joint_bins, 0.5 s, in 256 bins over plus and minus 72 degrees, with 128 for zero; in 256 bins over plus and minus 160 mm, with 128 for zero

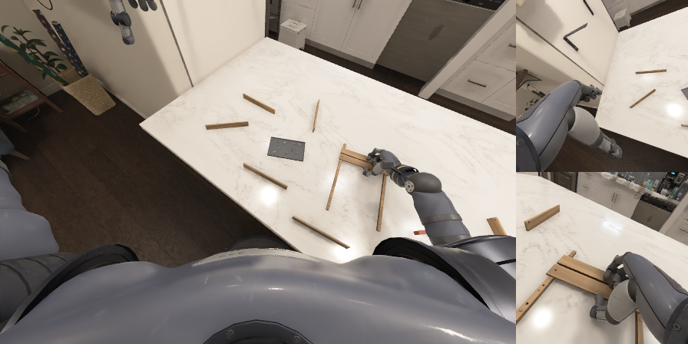R joints -26 41 18 111 39 -40 34, 445 -431 9, 30 27 -91, 89 -42 17, 17, tips 17 24 106, 17 70 108, 6 43 74, -10 40 66, -21 38 59. L joints 100 42 -52 111 77 -115 59, 477 187 464, 0 0 -100, -100 0 0, 96, tips 15 12 123, 21 -106 124, 4 -106 125, -13 -107 122, -28 -104 102. Torso joints 663. Base. Camera 114 -2 595, 47 -1 -89, -2 -100 0

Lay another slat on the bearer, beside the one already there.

128 130 129 131 130 122 131 47 128 128 128 128 128 128 128 128 128 128 128 128 128 128 128 128 128 128 128 128 128 128 255 128 128 128 128 128 128 128 128 128 128 128 128 128 128 128 128 128 128 128
